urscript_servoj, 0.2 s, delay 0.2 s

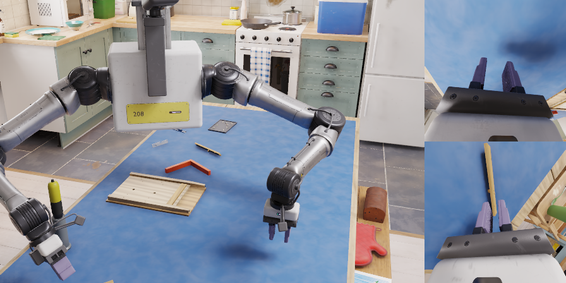R joints 53 55 -70 95 -98 51 -89, 553 -268 78, 28 46 -84, 78 40 48, 15. L joints 57 59 -75 106 70 -81 21, 471 330 78, 0 0 -100, -43 -90 0, 33. Torso joints 485. Base. Camera 1550 -24 877, -90 13 -41, 14 99 0
servoj([0.9197, 0.9558, -1.2183, 1.6657, -1.7085, 0.8908, -1.5454]) # right
rq_move(215) # right
servoj([0.9950, 1.0330, -1.3132, 1.8515, 1.2244, -1.4167, 0.3607]) # left
rq_move(166) # left
set_torso([0.485])
set_base([0.000, 0.000, 0.0000])

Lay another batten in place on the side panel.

servoj([0.7567, 0.9304, -1.1313, 1.5323, -1.4698, 0.6521, -1.8881]) # right
servoj([0.9955, 1.0319, -1.3132, 1.8500, 1.2247, -1.4173, 0.3602]) # left
